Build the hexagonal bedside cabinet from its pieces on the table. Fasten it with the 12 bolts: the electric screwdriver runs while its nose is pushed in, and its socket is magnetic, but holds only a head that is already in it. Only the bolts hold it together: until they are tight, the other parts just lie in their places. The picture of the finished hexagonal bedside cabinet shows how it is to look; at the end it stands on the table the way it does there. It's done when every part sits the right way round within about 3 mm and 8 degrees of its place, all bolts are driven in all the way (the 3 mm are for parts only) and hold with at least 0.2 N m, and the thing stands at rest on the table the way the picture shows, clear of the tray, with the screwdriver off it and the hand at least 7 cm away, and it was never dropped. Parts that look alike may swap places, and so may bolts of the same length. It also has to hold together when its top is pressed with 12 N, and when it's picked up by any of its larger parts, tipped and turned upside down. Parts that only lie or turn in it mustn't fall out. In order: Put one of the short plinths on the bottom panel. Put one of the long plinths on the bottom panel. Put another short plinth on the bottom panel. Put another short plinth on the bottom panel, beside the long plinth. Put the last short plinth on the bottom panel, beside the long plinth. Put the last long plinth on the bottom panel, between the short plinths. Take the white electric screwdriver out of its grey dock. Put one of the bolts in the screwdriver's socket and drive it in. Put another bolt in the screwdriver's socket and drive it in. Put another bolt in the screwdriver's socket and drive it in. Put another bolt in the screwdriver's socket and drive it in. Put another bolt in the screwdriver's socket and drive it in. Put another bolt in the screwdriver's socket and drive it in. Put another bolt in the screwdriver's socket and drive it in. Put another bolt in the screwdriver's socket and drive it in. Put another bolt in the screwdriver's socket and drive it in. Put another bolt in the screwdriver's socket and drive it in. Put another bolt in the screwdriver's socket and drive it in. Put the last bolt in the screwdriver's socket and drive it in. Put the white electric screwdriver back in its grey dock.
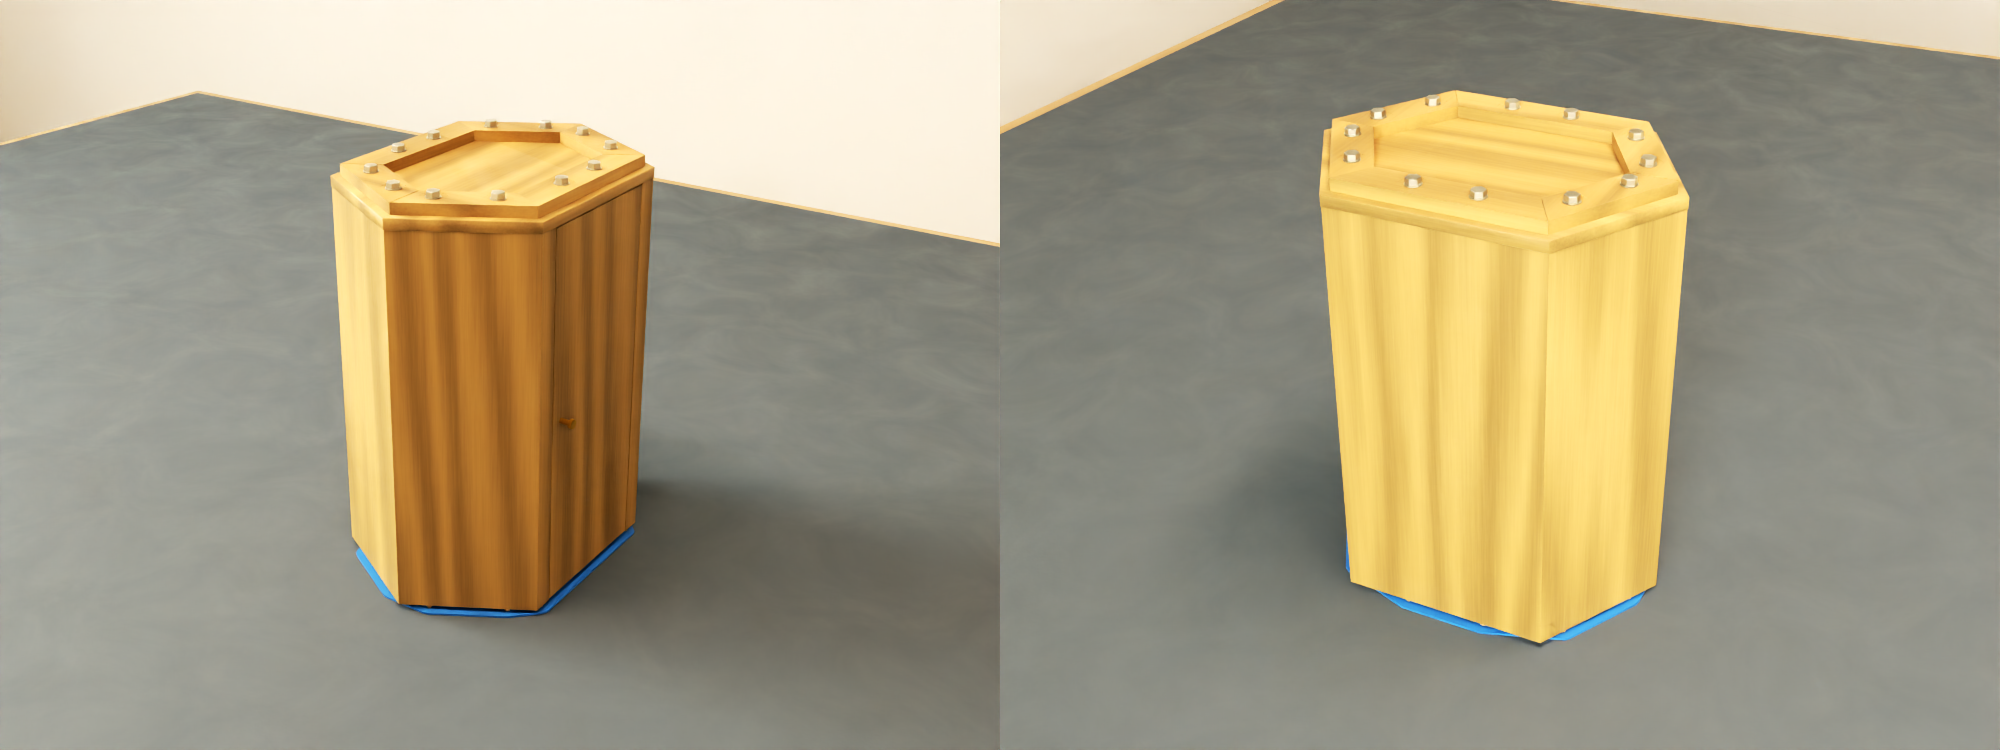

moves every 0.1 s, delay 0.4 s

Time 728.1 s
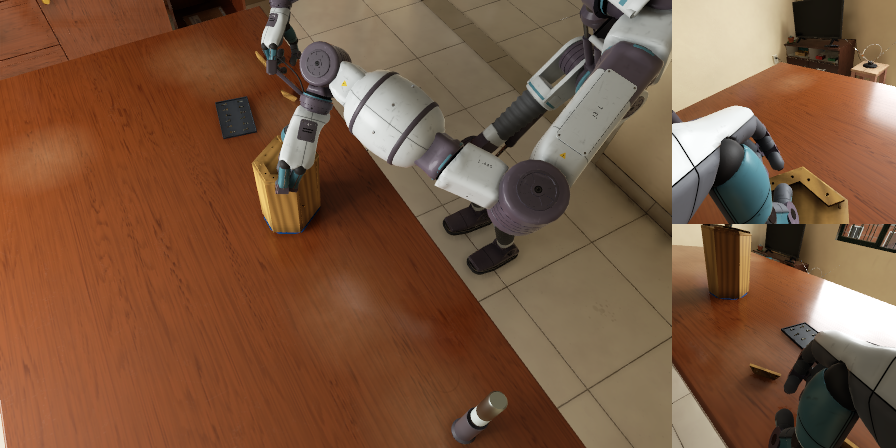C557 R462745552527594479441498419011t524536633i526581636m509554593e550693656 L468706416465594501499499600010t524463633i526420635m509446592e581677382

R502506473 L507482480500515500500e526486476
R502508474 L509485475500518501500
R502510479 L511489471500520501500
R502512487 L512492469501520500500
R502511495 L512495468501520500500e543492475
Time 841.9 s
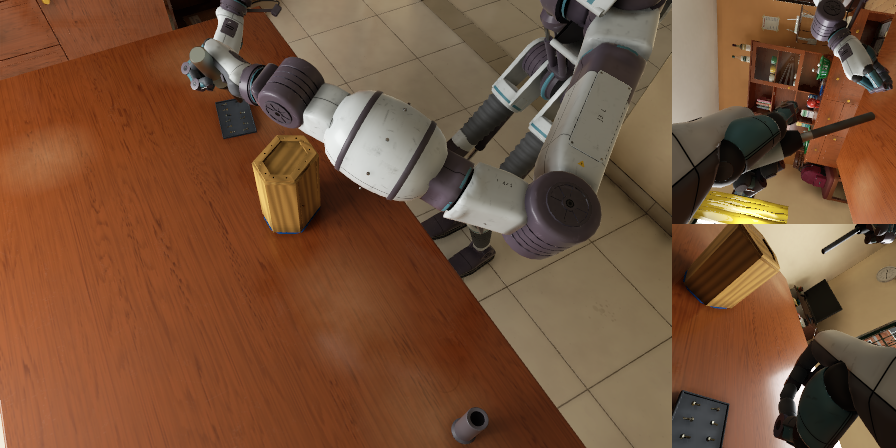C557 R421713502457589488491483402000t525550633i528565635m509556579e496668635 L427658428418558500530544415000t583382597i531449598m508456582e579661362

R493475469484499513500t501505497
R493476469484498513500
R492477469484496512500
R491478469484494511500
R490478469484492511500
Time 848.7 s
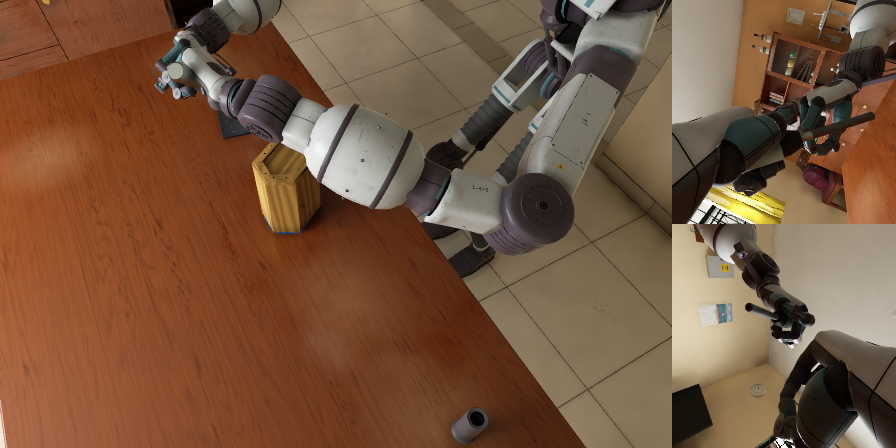C557 R406673449444518419542422454000t525550633i528565635m509556579e481685602 L419661428420559506534554423000t583382597i531449598m508456582e574666366

R527515528506487515500
R527515526506487516500
R527515526506487516500
R527516525506487515500 L500498500
R526516525506487515500 L501494500499501500500
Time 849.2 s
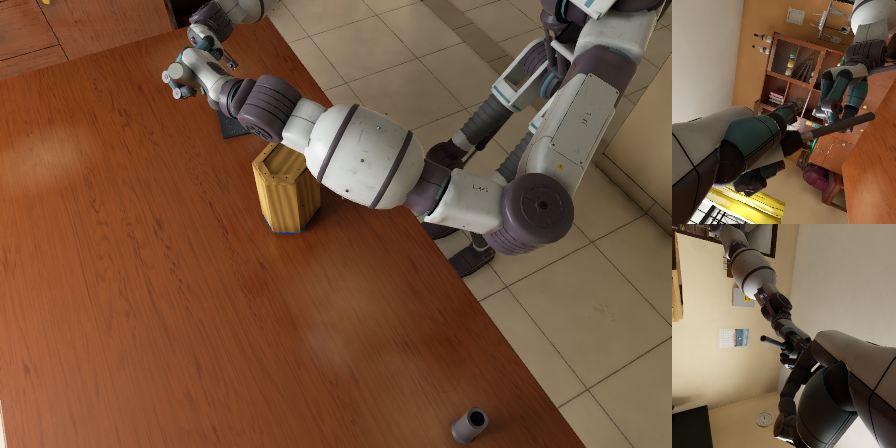C557 R418678460454512412565437457000t524550633i528565635m509556579e484677615 L420661428420559507534554423000t583382597i531449598m508457582e574666366

R527517523506487515500 L502490504497502501500
R526518521506487516500 L503488510494503502500
R525517516506487515500 L505486519490505503500
R522515508505489513500 L506485528487507504500e492484501
R518513501504491510500e496494497 L508487535485508505500
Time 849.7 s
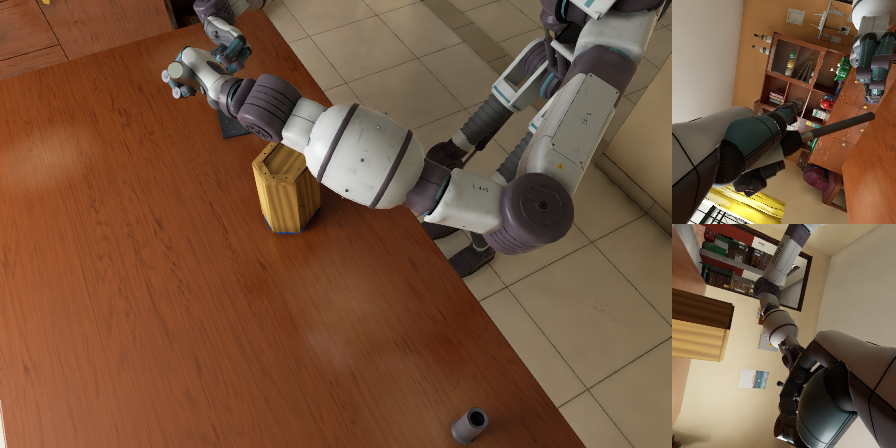C557 R431685472469510406585459467000t524550633i528565635m509556579e487672622 L419660428420559507533554423000t583382597i531449598m508457582e574666366

R512510496503493508500 L508492540484508506500
R506505493502495506500 L508494542484508506500
R504504493 L508499544484509505500
R502502495 L508502544484509505500
R500500498501500500500t501505498 L509505542485508505500
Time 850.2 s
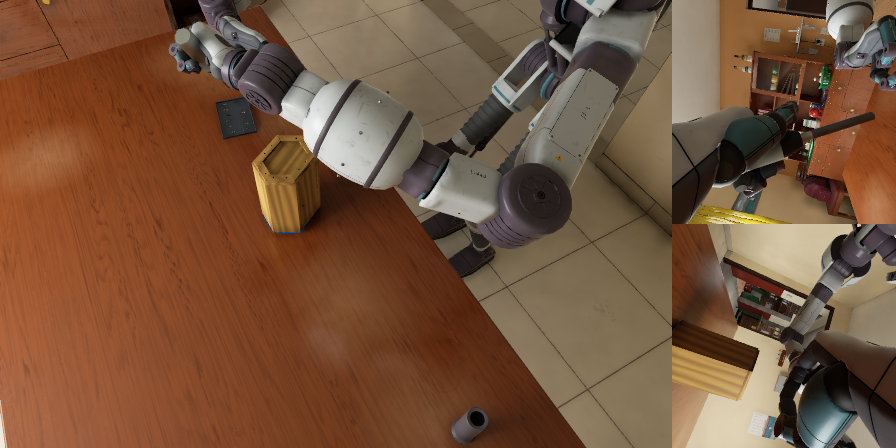C557 R443694478484512402597484482000t524550633i528565635m509556579e488669625 L422654439416554504522540411000t583382597i531449597m508457582e570660366

Ri500497499 L509508539486508505500e488491508
L508511532487507504500
L506512524490505503500
L505512517493504502500
L503510509496503501500
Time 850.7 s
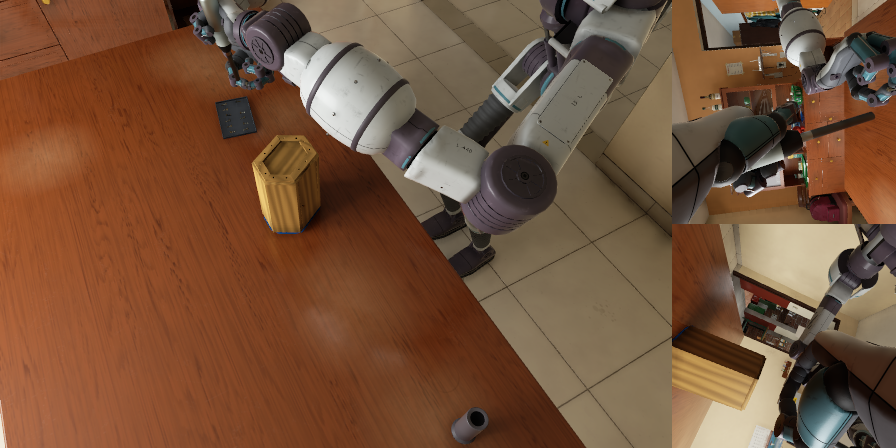C557 R445696476488514402598489486000t524550633i528565635m509556579e486668623 L425653461411545502505515401000t583382597i531449597m508457582e563655370

L502507504
L501504501
hold
hold
hold
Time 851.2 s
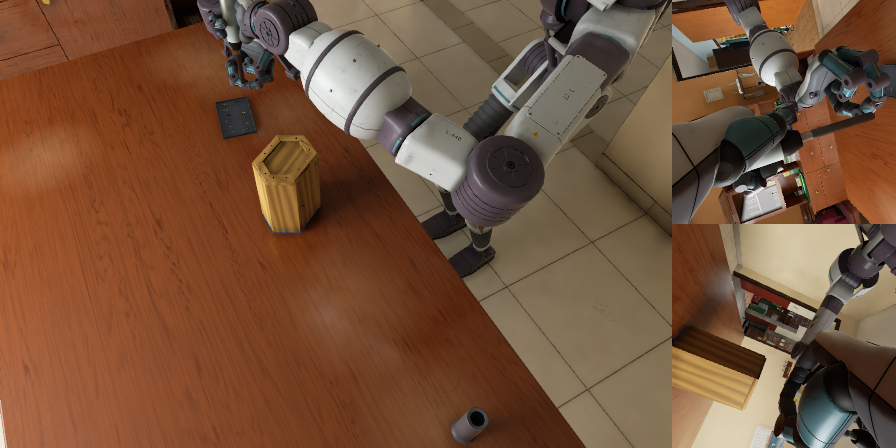C557 R445696476488514402598489486000t524551633i528565635m509556579e486668623 L428659472408539503496498400000t583382597i531449597m508457582e560654373

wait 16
Rt502505497
hold
hold
Rt501505497
hold
hold
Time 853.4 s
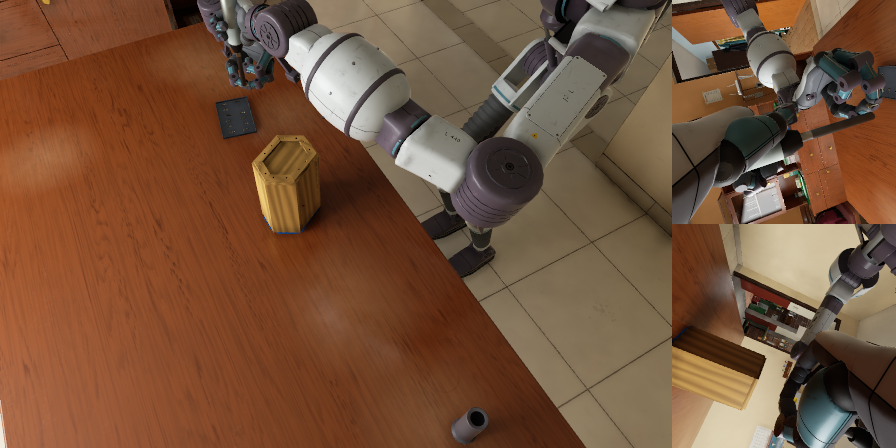C557 R445696476488514402598489486000t524551633i528565635m509556579e486668623 L428660472408539504495498400000t583382597i531449597m508457582e560655373

hold
hold
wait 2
R500500500500499500500
R500500499500497500500
R499499497500494500500
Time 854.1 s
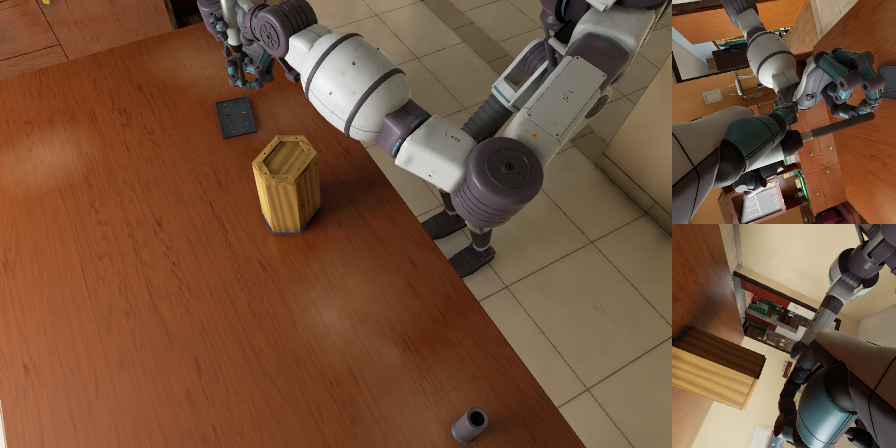C557 R445696476488514402598489486000t525551633i528565635m509556579e486668623 L428660472408539504495498400000t583382597i531449597m508457582e560655373

R497499494501491500500
R496500493501489500500
R496500493501489500500
R497499495501491500500
R498497496500494500500
hold
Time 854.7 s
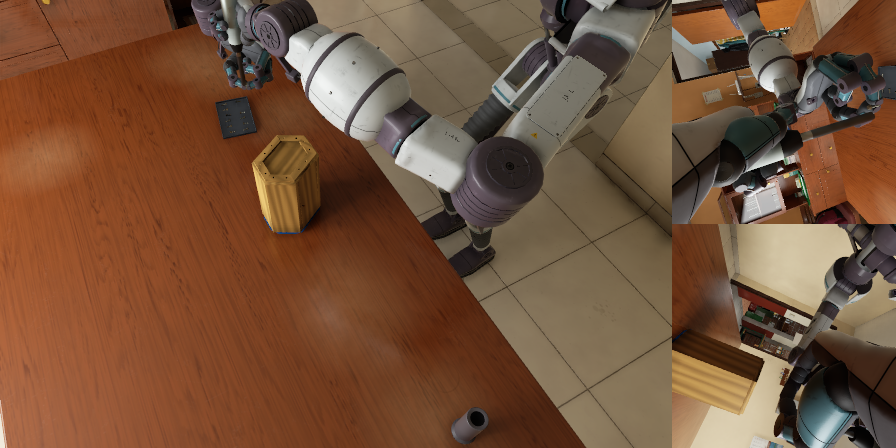C557 R445695475496514401599489494000t525551633i528565635m509556579e484669618 L428660473408539504495498400000t583382597i531449597m508457582e560655373

R501498499
Rt501506497
R501498499
hold
R500498499t500503498m500500501
